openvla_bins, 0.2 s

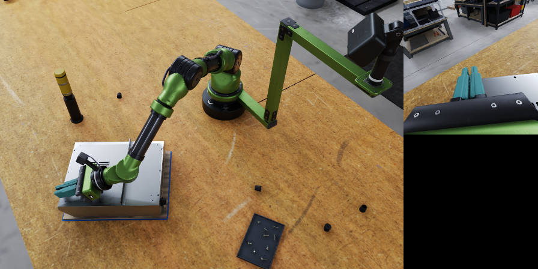R -406 164 1058, -92 30 24, -7 -76 65, 6. Camera 997, -1 -66 -75

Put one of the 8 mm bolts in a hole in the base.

128 129 129 128 128 128 0
